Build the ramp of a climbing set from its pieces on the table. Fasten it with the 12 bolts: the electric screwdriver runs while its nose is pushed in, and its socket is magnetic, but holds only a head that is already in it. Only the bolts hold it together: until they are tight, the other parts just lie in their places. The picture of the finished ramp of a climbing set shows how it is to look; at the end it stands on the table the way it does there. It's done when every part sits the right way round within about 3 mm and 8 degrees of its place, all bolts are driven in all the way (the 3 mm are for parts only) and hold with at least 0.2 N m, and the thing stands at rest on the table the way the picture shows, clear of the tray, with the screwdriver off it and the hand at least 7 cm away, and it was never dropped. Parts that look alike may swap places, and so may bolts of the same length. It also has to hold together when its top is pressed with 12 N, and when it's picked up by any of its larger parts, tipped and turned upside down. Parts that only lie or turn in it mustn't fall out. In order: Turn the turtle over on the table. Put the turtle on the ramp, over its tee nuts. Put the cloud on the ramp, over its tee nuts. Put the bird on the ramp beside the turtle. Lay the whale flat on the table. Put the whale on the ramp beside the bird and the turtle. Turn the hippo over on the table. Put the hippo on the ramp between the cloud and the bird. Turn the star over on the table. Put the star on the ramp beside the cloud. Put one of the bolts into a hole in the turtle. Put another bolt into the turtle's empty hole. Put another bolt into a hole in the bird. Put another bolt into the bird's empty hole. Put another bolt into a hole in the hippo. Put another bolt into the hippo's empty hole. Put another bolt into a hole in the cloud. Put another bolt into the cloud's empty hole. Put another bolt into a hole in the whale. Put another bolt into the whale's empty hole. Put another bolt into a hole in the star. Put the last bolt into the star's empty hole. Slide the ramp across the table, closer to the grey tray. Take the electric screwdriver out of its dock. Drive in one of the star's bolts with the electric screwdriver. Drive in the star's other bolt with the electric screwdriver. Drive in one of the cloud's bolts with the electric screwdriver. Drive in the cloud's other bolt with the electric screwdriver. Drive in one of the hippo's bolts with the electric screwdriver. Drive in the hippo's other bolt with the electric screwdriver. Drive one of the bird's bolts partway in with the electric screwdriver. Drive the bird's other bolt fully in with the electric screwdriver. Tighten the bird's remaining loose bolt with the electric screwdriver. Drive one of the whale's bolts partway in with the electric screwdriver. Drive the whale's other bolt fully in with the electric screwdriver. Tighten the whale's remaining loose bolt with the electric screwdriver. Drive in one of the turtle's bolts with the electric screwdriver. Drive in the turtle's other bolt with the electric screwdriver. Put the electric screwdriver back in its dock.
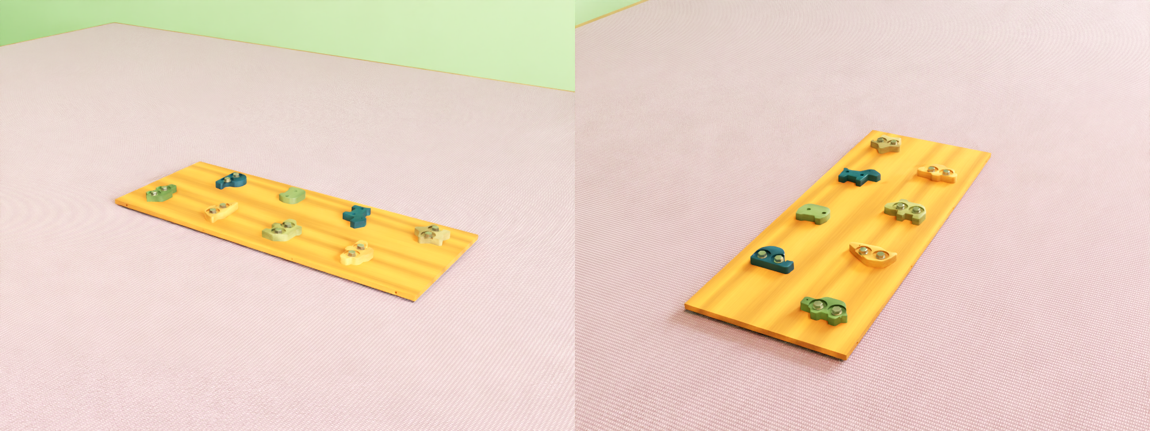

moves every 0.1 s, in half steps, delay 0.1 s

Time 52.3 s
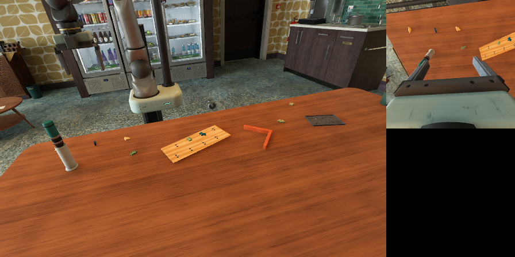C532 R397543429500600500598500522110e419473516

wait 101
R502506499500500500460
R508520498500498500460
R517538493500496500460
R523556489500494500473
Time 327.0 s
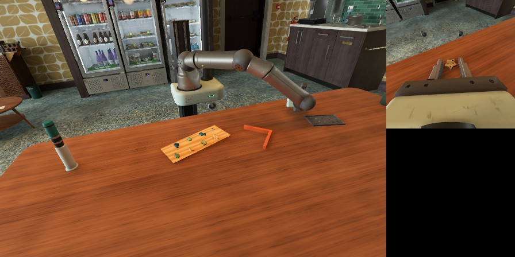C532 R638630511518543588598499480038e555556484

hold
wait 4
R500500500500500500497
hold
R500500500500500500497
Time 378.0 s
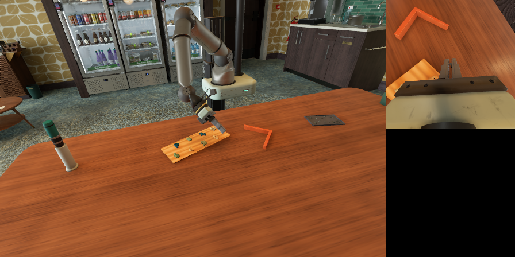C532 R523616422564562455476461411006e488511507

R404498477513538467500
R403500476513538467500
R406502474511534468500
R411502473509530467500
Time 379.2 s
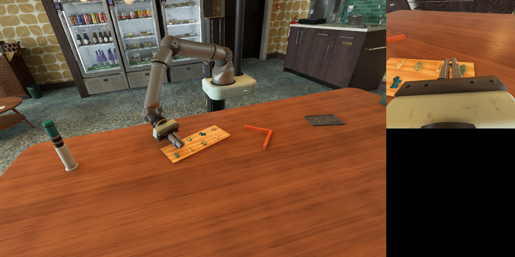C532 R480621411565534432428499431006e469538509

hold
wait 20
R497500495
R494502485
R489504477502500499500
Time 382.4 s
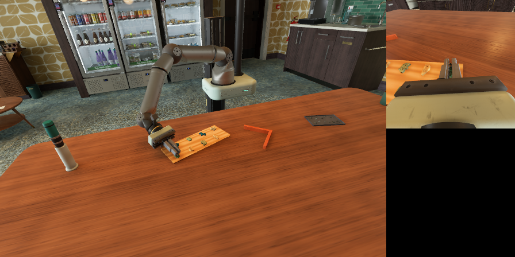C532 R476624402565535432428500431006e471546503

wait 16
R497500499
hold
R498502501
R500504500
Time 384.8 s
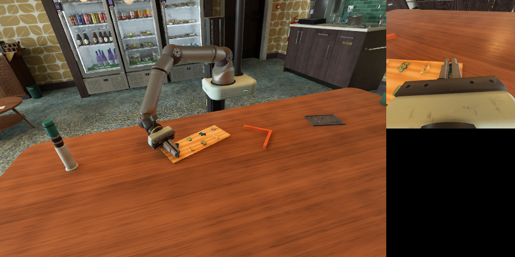C532 R475625402565535432428499431006e470547503

hold
hold
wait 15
R500500500503500501500
R500500500504500500500
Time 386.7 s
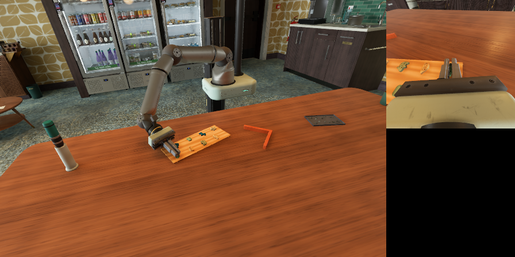C532 R475626402565535432428500431006e470547503

hold
R500502500503500501500
R500504500
R500504500
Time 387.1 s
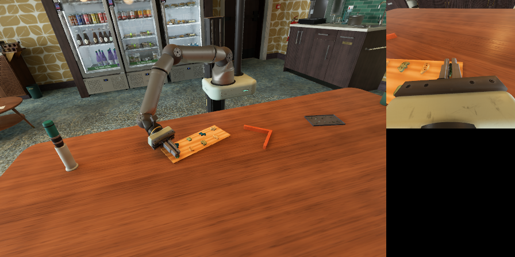C532 R475626403564537433428501431006e471547503

hold
hold
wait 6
R500500500500500500506
hold
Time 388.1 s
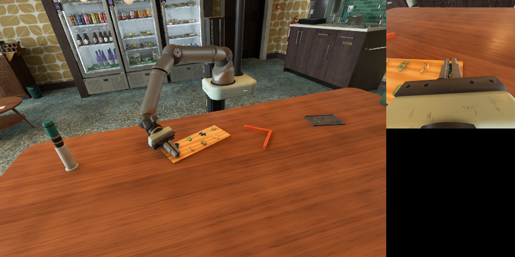C532 R475626402564537433428501431006e471547502

hold
hold
hold
hold
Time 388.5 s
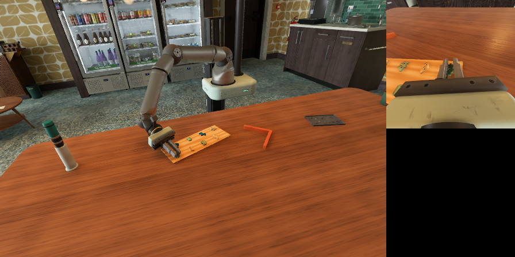C532 R475626402564537433428501431012e471547502

hold
hold
hold
hold
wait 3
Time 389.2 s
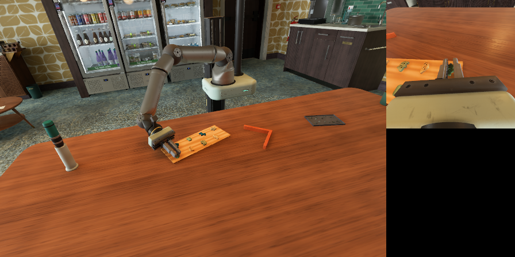C532 R475626402564537433428501431012e471547502

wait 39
R499494503
R495482507501500502500
R493466511508500509500
R494454513518500519503
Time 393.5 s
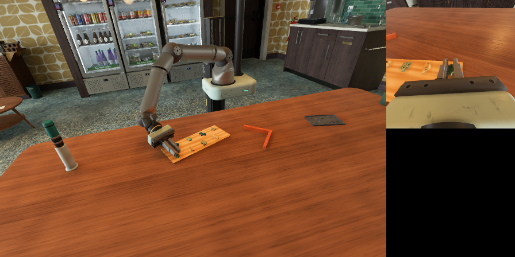C532 R474624404564539433427501431012e471545503

R523460519523496524500
R564476527520488523495
R593490532514484520500e548426500
R598496533510482517500
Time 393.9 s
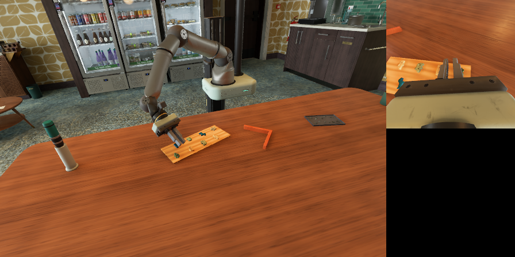C532 R483617409559558444431499427010e480527503

R595500535510482517500
R596502534509482516500
R598502533509480516500
R599502531507480517500
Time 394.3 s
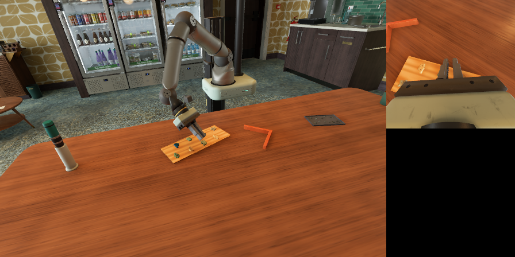C532 R505617416558568456442496419010e490514503

R600502530507478517500
R597502532507478517500
R597504532507478517500
R600502532506476518500
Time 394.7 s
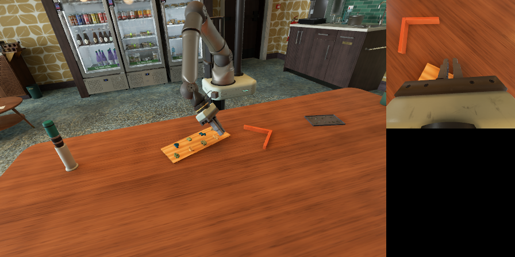C532 R526617423554578469457494410010e503505501

R598502533506476518500
R595500533506476518500
R595500533506476518500
R595502533504474519500
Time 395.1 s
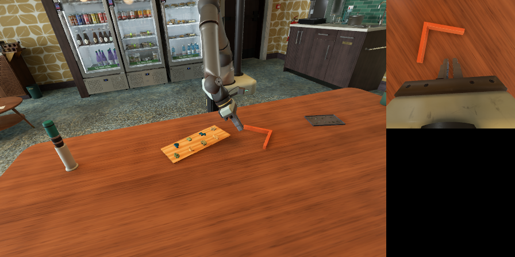C532 R548617430548586481475493404010e518499500

R597502532503474517500
R598500529503474517500
R596500530501474518500
R596500530499472519500
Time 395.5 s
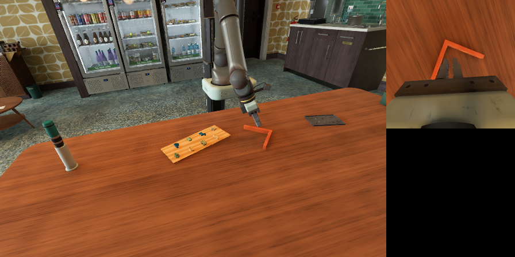C532 R569618437539592492495493400010e535495500

R596502530499472519500e577496506
R596502530501474518500
R596502530499474519500
R597504532498474517500
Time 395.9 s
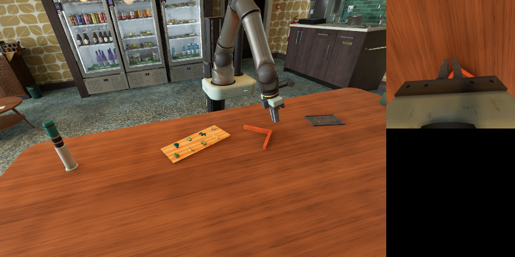C532 R590618444526596498517494402010e552494501

R599504531498472517500
R597502527497472518500
R599500528495474519500
R600500530496476516500
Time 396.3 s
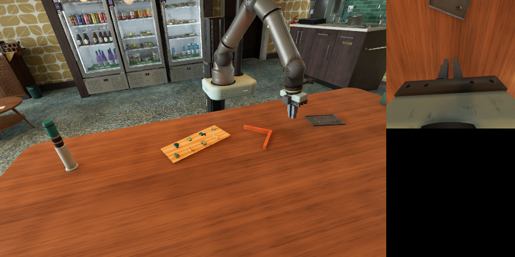C532 R612619450513599500538495408010e571496505

R600502532496476516500
R597502532494476517500
R594506531493476516500
R588512528495478515500
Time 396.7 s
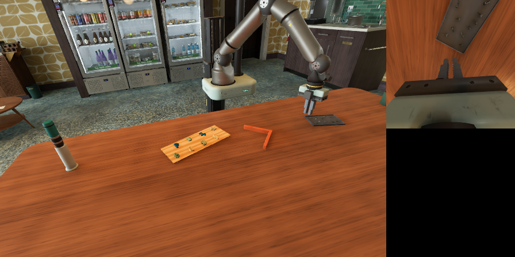C532 R634619457500600497555498416010e588501511

R563522521497486511500
R532532511498492504500
R511528503498498501500
hold
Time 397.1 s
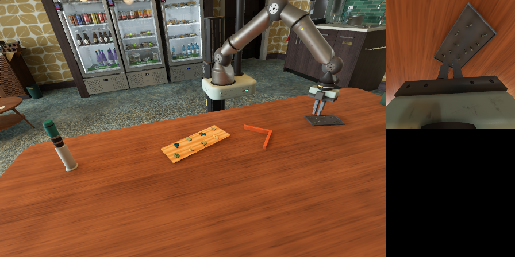C532 R645624461494600495563500422010e600508514

hold
hold
hold
hold
hold
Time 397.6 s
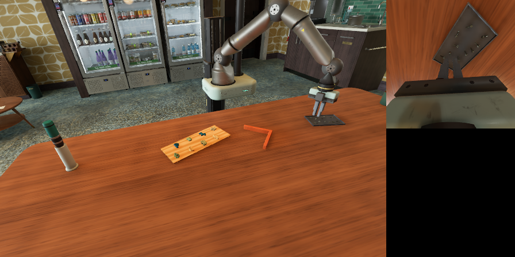C532 R645625461494600495562500422010e601509514

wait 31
R501502502
R508510507500498500500
R515518514500496500500
R515522514500496500500
R510520510e506510494
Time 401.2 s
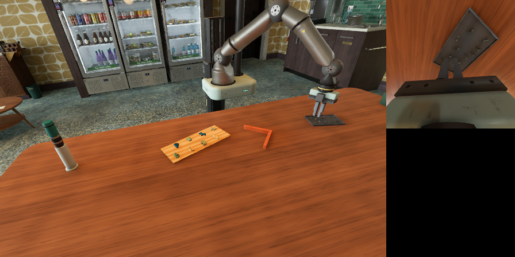C532 R647627463494600495564500423010e602510514

R506516503500498500500
R502510499
R500508500
R501506502
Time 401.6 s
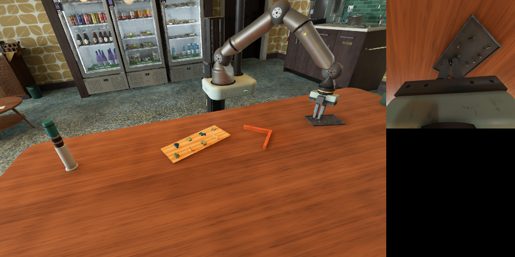C532 R649631464494600494565500424010e603512513

hold
R500502500
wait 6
R501502502
R504500502
R505500504
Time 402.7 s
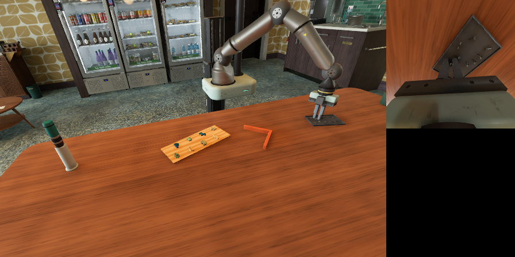C532 R649631464494600494565500424010e604512513

hold
hold
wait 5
R500500500500500500497
hold
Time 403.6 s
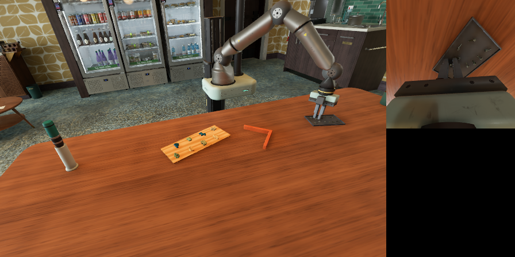C532 R650631465494600494565500424010e604512513

hold
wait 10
R500500500500500500497
R500490500
R500474500
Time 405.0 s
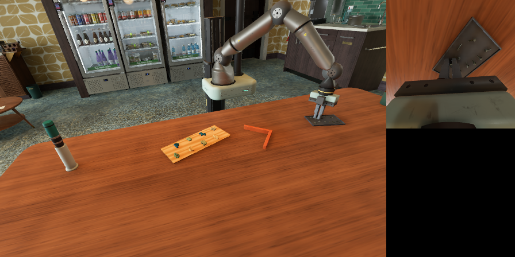C532 R650631465494600495565500424006e604512513

R498456501
R495444499499502498500
R466452490500510493500
R429470477504518486500
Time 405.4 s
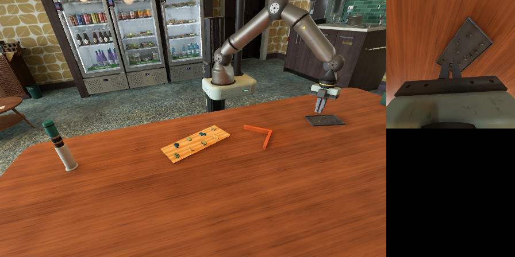C532 R648621464495600494564499423006e601507516

R407486471505524481500
R402492471504528479500
R401494472504528479500
R400496470504528479500
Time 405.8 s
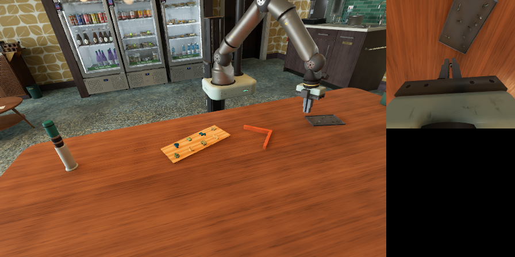C532 R631618459507600497550494413006e586498512

R400498470502528480500
R401500472502530480500
R401500472501530478500
R400498470501530478500
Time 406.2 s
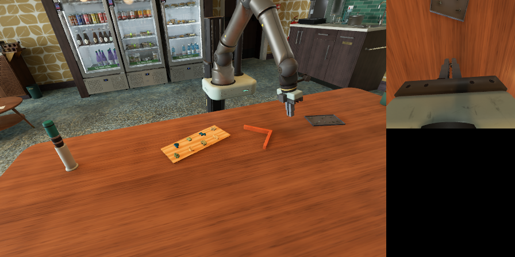C532 R606618452523597495525489404006e567492507

R400496470500530479500
R401494469500530479500e393498491
R401496472499532478500
R400498470499532478500
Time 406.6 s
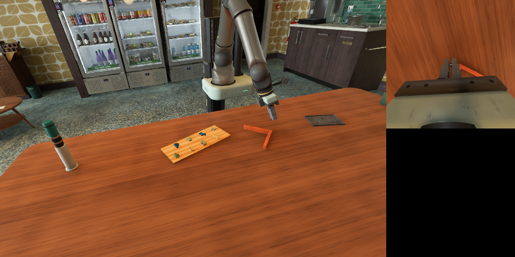C532 R584617445537592488500487401006e545491504

R401498472497530479500
R401500472497530479500
R399500473495530480500
R399498473495530480500
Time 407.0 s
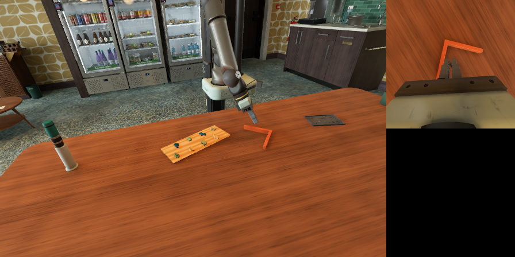C532 R562616439547585476474487404006e521494505

R400496470495530480500
R401496469492528479500
R402498471492528479500
R399500473492528479500
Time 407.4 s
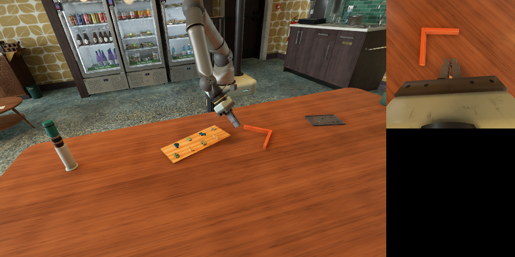C532 R540616433553575461452488413006e501499510

R401500472491526480500e418542534
R400498470489524481500
R402498471491524480500
R405500472491524480500
